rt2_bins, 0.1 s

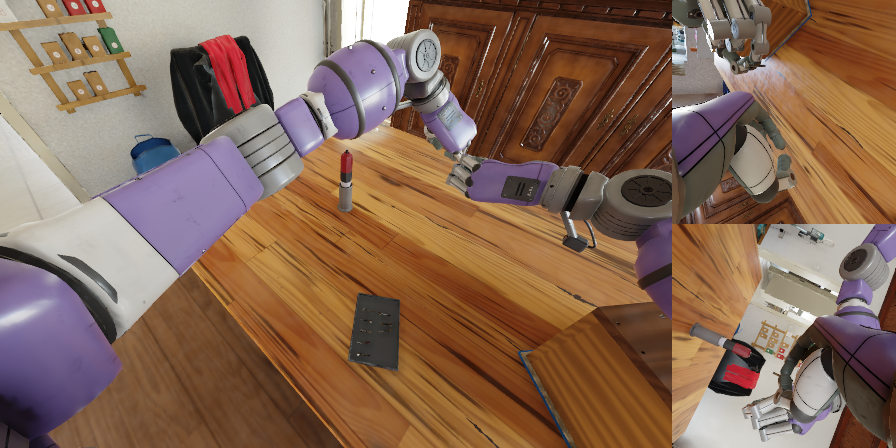R 628 23 279, 79 57 -24, -58 81 0, 0, tips 18 40 106, 19 53 108, 7 43 70, -10 41 62. L 721 70 255, 66 2 -75, 28 92 28, 2, tips 18 -34 106, 18 -59 108, 6 -43 74, -10 -40 66. Base. Head 28 46. Camera 158 39 555, 62 32 -72, 46 -89 0

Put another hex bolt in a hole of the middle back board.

0 128 128 128 128 128 128 255 128 128 128 128 128 128 128 128 128 128 128 128 128 128 128 128 128 128 250 128 128 128 128 128 128 128 128 128 128 128 128 128 123 127 128 128
